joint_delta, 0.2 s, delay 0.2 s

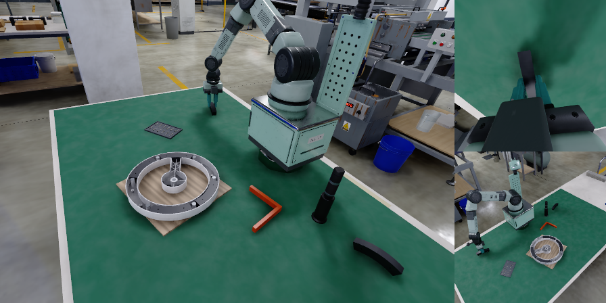R joints 100 59 22 102 -44 28 -120, 57 -507 41, 0 0 -100, 96 -29 0, 23. Camera 659 572 616, -45 -68 -58, -85 52 6

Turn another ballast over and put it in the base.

R481499493487503529508477
